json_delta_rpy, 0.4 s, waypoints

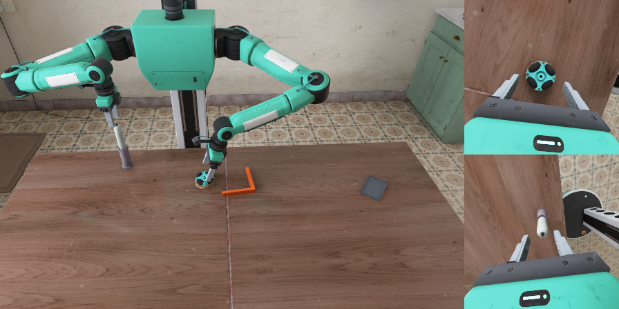R 370 -228 244, 0 0 -100, -100 0 0, 52. L 465 132 65, 6 -34 -94, -99 -16 0, 94. Base. Camera 1443 240 989, -76 -1 -65, 0 100 0

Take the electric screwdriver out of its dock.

{"right": {"position": {"x": 0.4, "y": 0.2, "z": 0.4}, "rotation": {"roll": 0.1, "pitch": 0.0, "yaw": 0.0}}, "left": {"position": {"x": -4.2, "y": 29.6, "z": -13.1}, "rotation": {"roll": -26.4, "pitch": -3.7, "yaw": 0.4}}, "base": {"forward": 0.1, "left": -0.1, "turn_left": 0.0}}
